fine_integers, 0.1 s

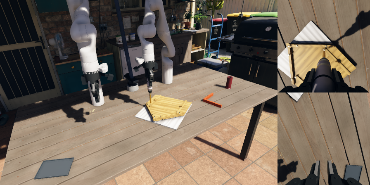R 439 -398 251, 0 0 -100, 94 -33 0, 14. L 356 -38 207, 1 1 -100, -97 25 -1, 32. Camera 1196 -535 641, -80 39 -46, 47 88 -7
43891,-39837,25066,25588,18204,-34,1419,35551,-3762,20735,-19090,24760,-48,3182

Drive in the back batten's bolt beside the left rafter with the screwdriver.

43887,-39841,25064,25590,18205,-37,1419,35532,-3815,20743,-19090,24762,-55,0
